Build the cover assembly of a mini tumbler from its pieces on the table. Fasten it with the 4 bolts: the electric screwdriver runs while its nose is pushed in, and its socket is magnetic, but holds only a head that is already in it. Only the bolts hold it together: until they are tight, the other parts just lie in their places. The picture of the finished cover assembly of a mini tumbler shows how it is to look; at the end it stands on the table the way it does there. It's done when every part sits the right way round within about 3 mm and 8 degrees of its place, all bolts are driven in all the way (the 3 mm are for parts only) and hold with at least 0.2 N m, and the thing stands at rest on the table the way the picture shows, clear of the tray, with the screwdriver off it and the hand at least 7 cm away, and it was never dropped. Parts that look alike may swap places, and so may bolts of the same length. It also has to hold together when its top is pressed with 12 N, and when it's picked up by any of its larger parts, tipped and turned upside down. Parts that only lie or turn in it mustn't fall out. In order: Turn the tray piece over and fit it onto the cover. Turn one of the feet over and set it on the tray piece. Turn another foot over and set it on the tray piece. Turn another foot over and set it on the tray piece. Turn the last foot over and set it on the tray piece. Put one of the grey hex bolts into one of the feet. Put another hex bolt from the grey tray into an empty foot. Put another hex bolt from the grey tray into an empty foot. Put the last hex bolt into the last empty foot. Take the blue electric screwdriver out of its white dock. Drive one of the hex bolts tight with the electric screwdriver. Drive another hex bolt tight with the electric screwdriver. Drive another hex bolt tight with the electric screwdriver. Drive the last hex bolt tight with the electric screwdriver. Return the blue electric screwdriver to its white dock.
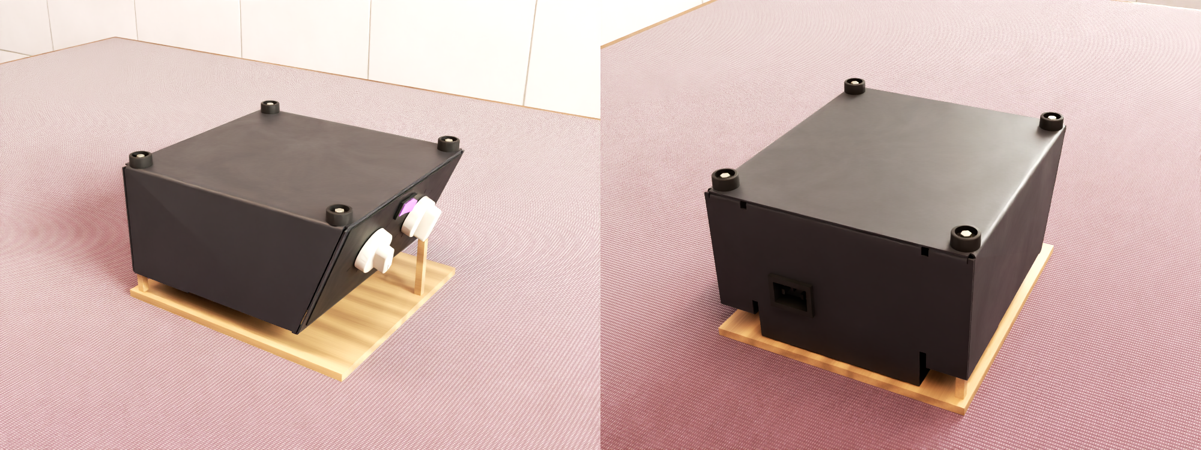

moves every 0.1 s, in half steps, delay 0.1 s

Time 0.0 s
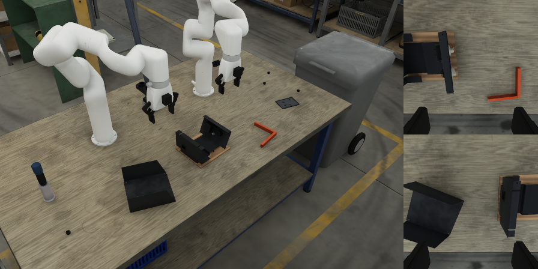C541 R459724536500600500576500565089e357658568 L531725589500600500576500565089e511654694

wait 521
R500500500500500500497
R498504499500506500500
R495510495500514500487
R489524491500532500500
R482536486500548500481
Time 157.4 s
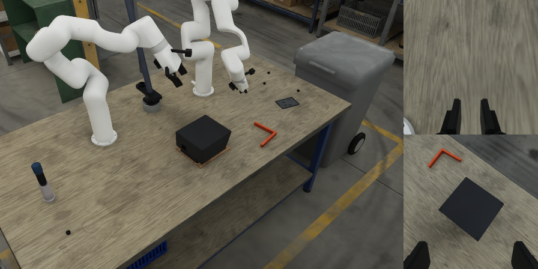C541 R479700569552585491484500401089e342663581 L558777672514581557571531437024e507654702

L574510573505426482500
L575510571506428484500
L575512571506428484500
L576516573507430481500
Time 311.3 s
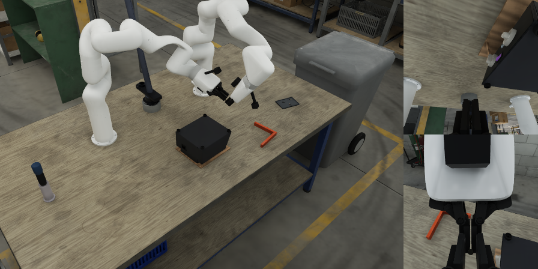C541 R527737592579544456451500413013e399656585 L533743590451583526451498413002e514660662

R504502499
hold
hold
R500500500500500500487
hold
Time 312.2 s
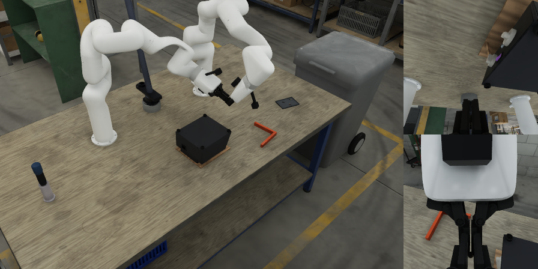C541 R528738592579544456451500413006e400657585 L533743590451583526451498413002e514660662

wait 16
L500500500500500500514
L500500500500500500508
hold
hold
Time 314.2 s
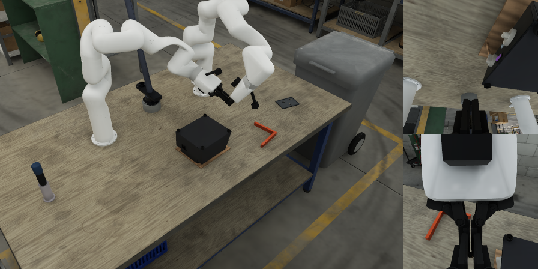C541 R528738592579544456451500413006e400657585 L533743590451583526451498413015e515660662

hold
hold
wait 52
R498498501 L504500499
R495496504 L507504496
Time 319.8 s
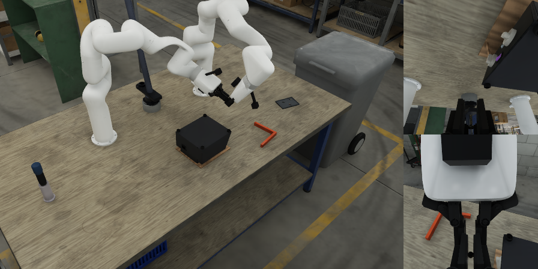C541 R528738592579544456451500413006e400657585 L533743589451583526451498413014e515660662

R489496505501502502500 L516510498501496498500
R484500509503504503500 L526518503507488496500
R473508507504508507500 L543526519514476490500
R462520506506514509500 L553532535521464486504
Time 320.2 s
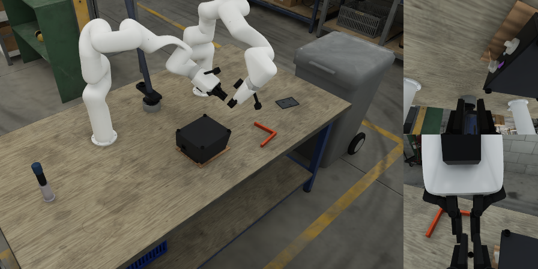C541 R523738593575547454448501415006e397656586 L539748592452584526462507408014e516661660

R454536504509520512500 L561532548526450481500
R447550502510522514500 L566532559531442477500
R447552504511524516500 L569530562534438474497
R446552508511526516500 L570528560532438475500
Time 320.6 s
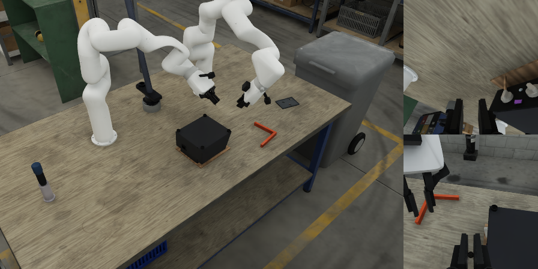C541 R514747594564556448437501422006e396656587 L551753602454585526498528404018e517660662

R453548509510524514500 L577530562532436473500e504500501
R456544506508522512500 L582532567534434472500
R469528500505516509500 L575534562532438475500
R478518504504510507500 L571538563532438475500
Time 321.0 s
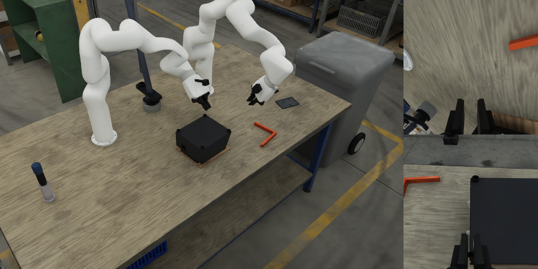C541 R505755595551564443426499433006e398656587 L566759615457587526545545423015e519661662

R488512503 L572538567532436473500
L572534565530434473500
L574532565528436474505
L576536566531434475500
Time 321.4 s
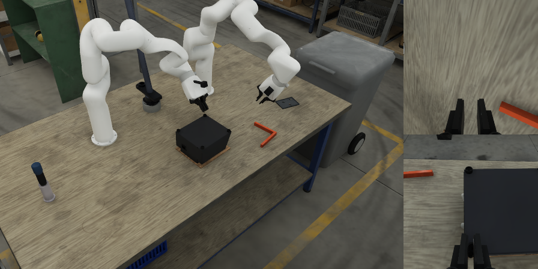C541 R504756595549565442425498434006e398656587 L581767630460588526580547464015e523663659

L574534565531434475500
L574532565530434473500
L572532565530434473497
L569534562528436474500
